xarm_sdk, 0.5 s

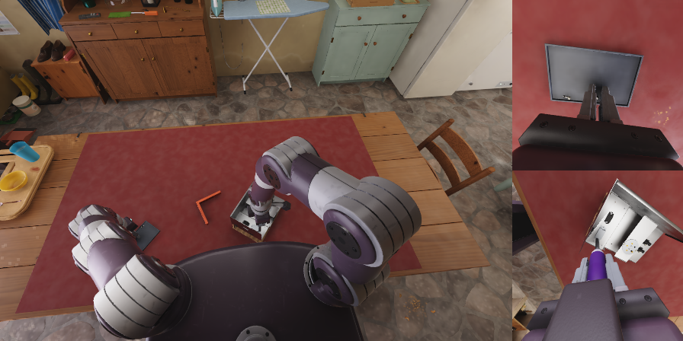R 308 -63 970, 0 -1 -100, 100 4 0, 31. L 365 507 777, -6 -5 -100, -72 69 0, 11. Base. Camera 12 -6 1794, 53 -7 -84, -13 -99 0
right.set_servo_cartesian([308.0, -63.0, 969.9, 180.0, 0.4, 92.4])
right.set_gripper_position(277)
left.set_servo_cartesian([365.0, 507.4, 777.5, 179.8, -4.4, -133.7])
left.set_gripper_position(103)
base.move(0.0, 0.0, 0.0)

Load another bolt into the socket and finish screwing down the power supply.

right.set_servo_cartesian([308.1, -62.9, 970.4, 179.8, 0.4, 92.4])
right.set_gripper_position(187)
left.set_servo_cartesian([365.4, 508.1, 777.0, 179.8, -4.3, -133.7])
left.set_gripper_position(67)
base.move(0.1, -0.1, 0.0)
